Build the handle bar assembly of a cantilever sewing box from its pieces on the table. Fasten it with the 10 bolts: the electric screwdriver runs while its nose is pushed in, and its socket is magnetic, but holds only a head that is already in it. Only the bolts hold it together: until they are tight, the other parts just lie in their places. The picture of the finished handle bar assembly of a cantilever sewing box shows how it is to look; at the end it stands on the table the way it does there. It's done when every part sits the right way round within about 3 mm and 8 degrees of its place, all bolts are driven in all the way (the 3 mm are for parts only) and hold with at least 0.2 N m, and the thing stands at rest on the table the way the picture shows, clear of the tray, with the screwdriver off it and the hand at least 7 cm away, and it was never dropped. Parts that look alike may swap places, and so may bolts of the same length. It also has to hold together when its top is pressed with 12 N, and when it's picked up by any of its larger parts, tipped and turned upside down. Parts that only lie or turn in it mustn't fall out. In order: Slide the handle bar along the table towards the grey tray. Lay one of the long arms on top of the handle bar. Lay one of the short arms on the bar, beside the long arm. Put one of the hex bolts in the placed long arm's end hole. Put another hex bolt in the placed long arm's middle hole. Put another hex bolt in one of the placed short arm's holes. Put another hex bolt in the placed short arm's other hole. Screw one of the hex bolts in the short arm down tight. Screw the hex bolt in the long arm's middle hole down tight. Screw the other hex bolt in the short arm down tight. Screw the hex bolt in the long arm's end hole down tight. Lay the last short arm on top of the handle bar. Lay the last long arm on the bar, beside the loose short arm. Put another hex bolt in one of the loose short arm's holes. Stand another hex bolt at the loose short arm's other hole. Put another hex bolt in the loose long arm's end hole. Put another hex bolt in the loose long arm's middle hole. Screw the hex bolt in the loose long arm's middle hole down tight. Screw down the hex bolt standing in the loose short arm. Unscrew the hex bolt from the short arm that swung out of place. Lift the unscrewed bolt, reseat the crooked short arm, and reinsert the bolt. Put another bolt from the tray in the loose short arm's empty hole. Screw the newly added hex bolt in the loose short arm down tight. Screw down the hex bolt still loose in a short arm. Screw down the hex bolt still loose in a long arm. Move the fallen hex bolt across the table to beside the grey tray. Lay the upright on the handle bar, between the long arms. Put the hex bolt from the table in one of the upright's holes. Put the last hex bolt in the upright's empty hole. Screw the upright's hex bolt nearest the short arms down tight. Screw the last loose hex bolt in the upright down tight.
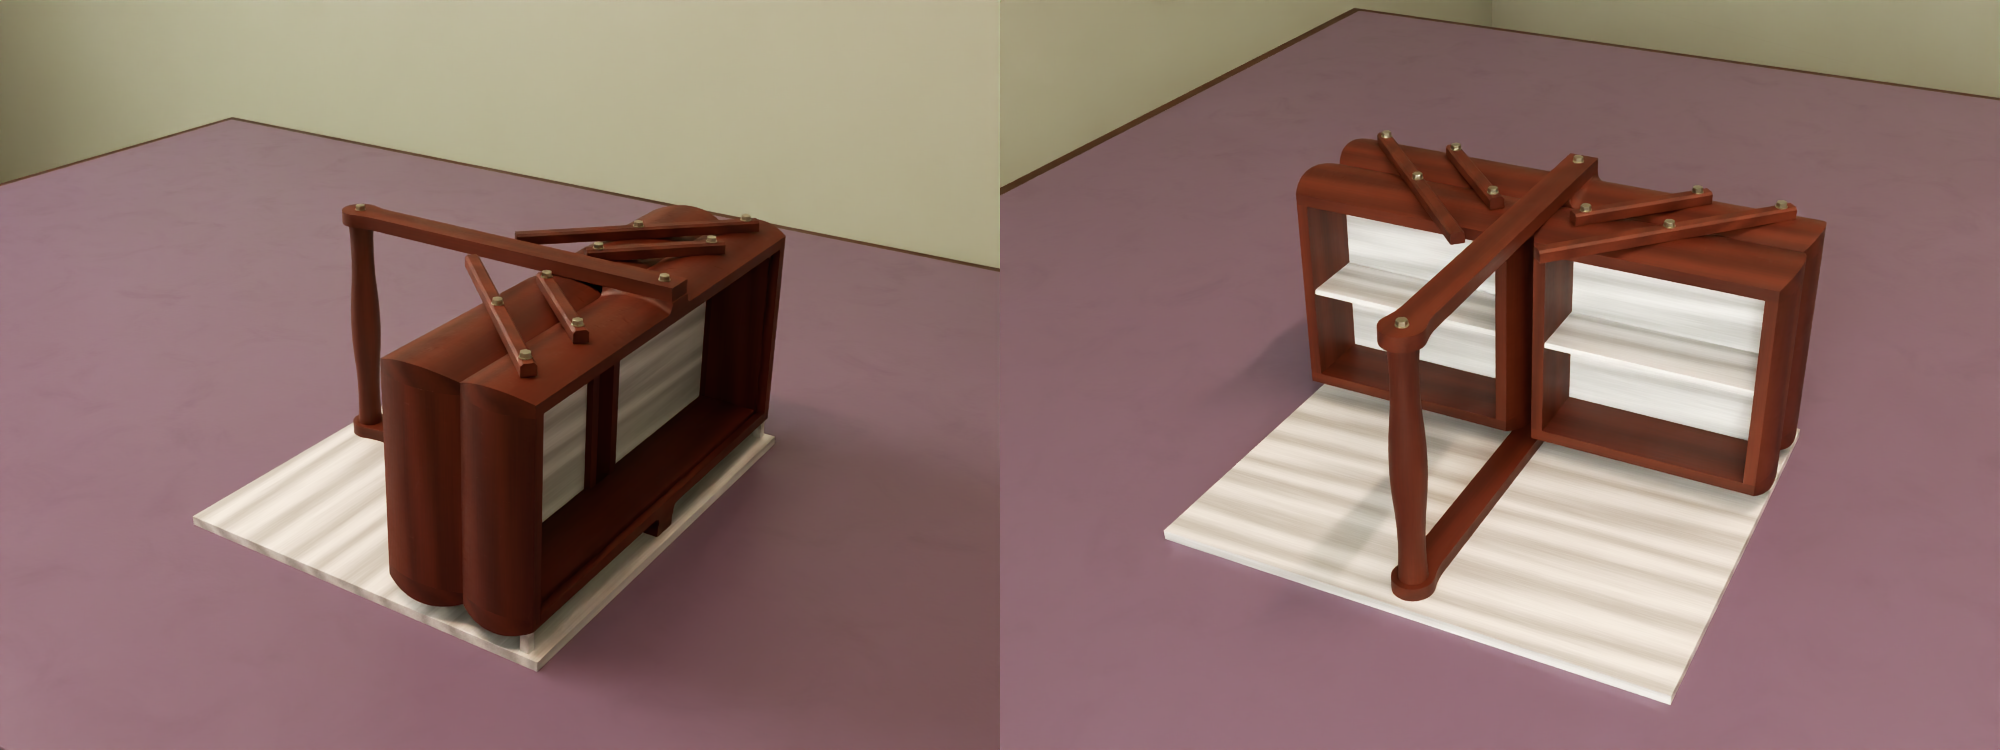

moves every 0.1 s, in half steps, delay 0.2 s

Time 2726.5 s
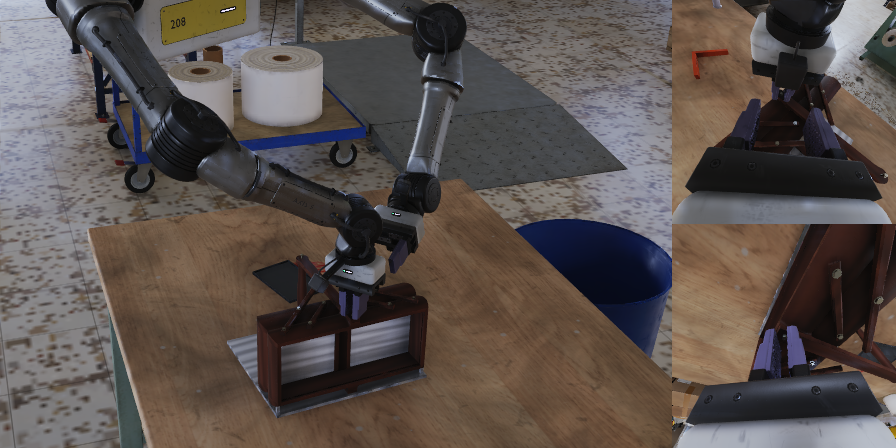C527 R516747646497600502411496546012e449657628 L527731665459537417410499544054e557652754

hold
hold
hold
hold
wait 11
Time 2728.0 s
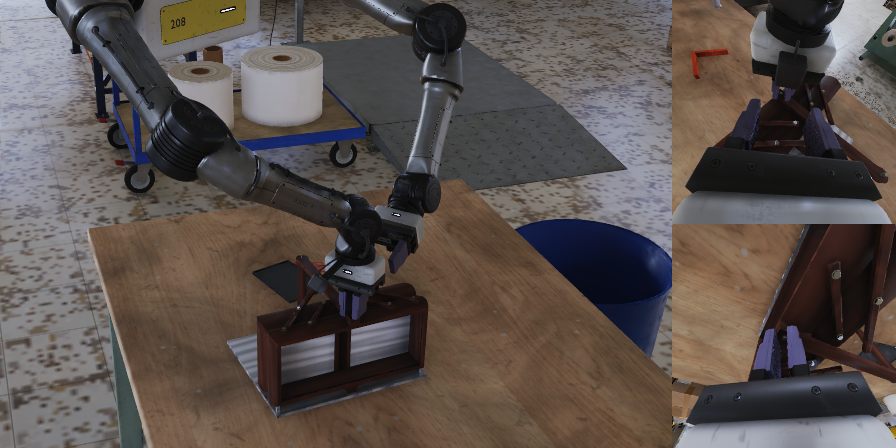C527 R516747647497600502411496546012e449657628 L527731665459537417410499544054e557652754

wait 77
L494500500499500502500
L479500506496502505500
L456500514489502509500e493516508
L433496521484502515500
L415492529479500521500e487538518
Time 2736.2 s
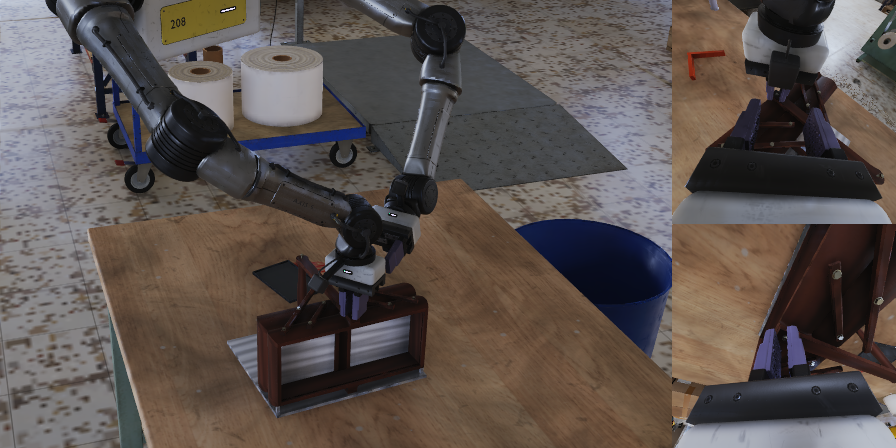C527 R516747646497600502411496546012e449657629 L522731666457533416411498545054e556654755

L404484536475494526500e483544522
L401478543473488527500e478552528
L404470549472478529500e472558534
L413468554473468527500e467560540
